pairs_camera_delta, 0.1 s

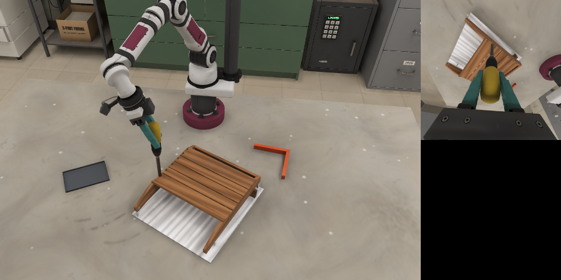R -156 -3 1094, 34 69 64, 1 -69 73, 35. Camera 997, 0 -72 -69

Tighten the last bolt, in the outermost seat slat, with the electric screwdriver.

position x=+0 y=+1 z=+2 grip=-10
